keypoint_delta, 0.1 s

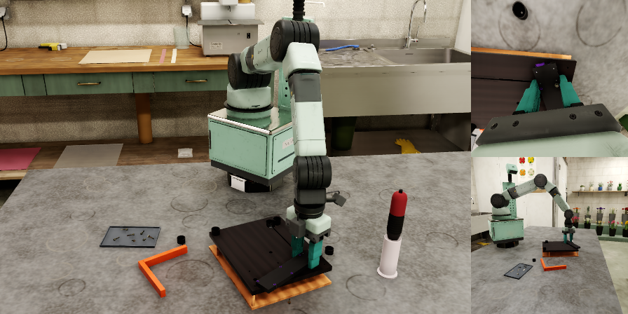R 166 649 887, 0 100 0, 64 0 -77, 40. Camera 712, 0 40 92, 100 0 0

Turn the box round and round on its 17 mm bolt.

R498500501505500494491501509
